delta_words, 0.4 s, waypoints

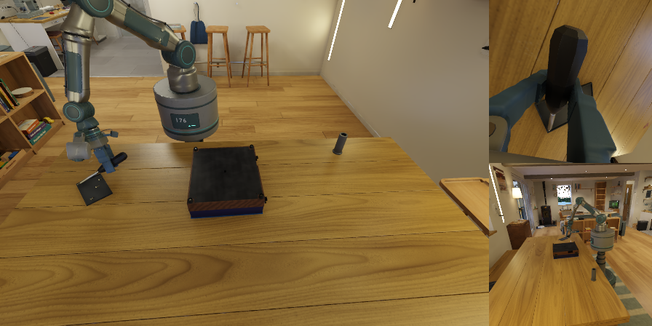R -542 650 675, 25 92 -30, 22 -36 -91, 31. Base. Camera 1467, 1 67 75, 100 -2 0

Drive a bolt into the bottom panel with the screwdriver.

R left 5 up 8 near 2 tipnear 15 cw 8 tipright 7 close 31 B500500500
